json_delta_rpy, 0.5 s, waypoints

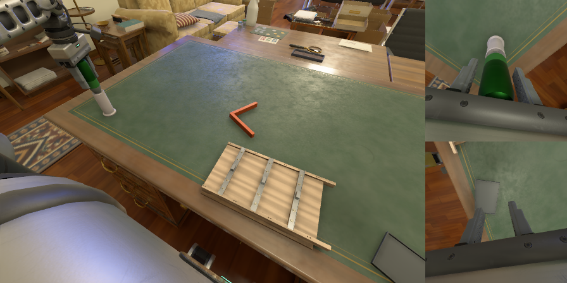R 391 -255 258, 0 0 -100, 100 0 0, 40. L 370 661 146, 0 0 -100, -87 -50 0, 58. Base. Head 30 50. Camera 107 38 463, 56 32 -77, 49 -87 0

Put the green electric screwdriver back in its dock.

{"right": {"position": {"x": 0.1, "y": 0.5, "z": 0.2}}, "left": {"position": {"x": 0.3, "y": 0.7, "z": 15.4}}, "base": {"forward": 0.1, "left": 0.0, "turn_left": 0.0}}
